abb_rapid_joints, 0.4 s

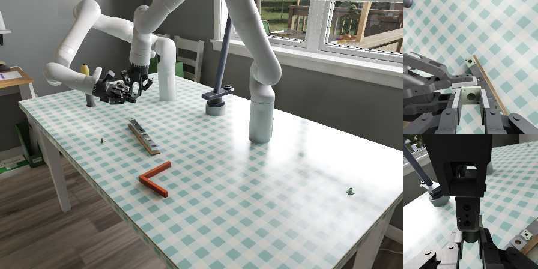R joints -2 64 -20 73 -30 96 120, 412 -82 915, -76 55 -35, 65 68 -33, 19. L joints 22 28 -20 102 -17 39 108, 401 -56 952, -2 -42 -91, -71 64 -28, 23. Camera 981 1032 1339, -59 -68 -44, -76 65 -1
T_ROB_R: MoveAbsJ [-2.5,63.6,-19.7,73.3,-30.3,96.2,119.9], vmax, fine, tool0;
T_ROB_R: g_MoveTo 18.6;
T_ROB_L: MoveAbsJ [21.9,27.6,-20.5,101.5,-16.8,38.6,107.6], vmax, fine, tool0;
T_ROB_L: g_MoveTo 23.5;

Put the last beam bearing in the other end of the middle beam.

T_ROB_R: MoveAbsJ [-2.4,63.8,-19.8,73.2,-30.5,96.5,119.8], vmax, fine, tool0;
T_ROB_R: g_MoveTo 0.0;
T_ROB_L: MoveAbsJ [22.0,27.7,-20.6,101.7,-16.9,38.1,107.8], vmax, fine, tool0;
T_ROB_L: g_MoveTo 0.0;
